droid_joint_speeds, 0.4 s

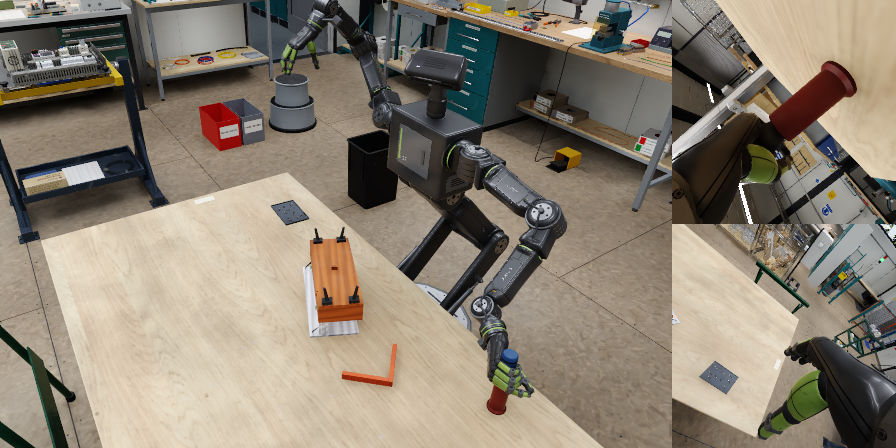R joints 22 125 24 96 124 -91 18, 307 -380 522, 0 0 -100, 100 0 0, 96, tips 15 -12 123, 21 106 124, 4 106 125, -13 107 122, -28 104 102. L joints 89 84 -127 80 -6 -58 34, 383 790 117, -18 98 -8, -97 -17 15, 0, tips 16 -45 122, 16 -56 124, 6 -42 80, -10 -38 77, -22 -37 75. Torso joints 352. Base. Camera 1193 1204 1103, -45 -69 -56, -84 54 2

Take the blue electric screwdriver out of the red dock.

[0.00, 0.00, 0.00, 0.00, 0.00, 0.00, 0.00, 0.00, 0.000, 0.000, 0.000, 0.000, 0.000, 0.000, 0.000, 0.000, 0.000, 0.000, 0.000, 0.000, 0.000, 0.000, 0.000, 0.21, 0.22, 0.23, 0.19, 0.10, 0.04, -0.50, 1.00, 0.002, -0.004, -0.004, 0.001, 0.003, -0.002, 0.000, 0.000, 0.000, 0.000, 0.000, 0.000, 0.000, 0.000, 0.000, 0.000, 0.000, 0.000, 0.000]
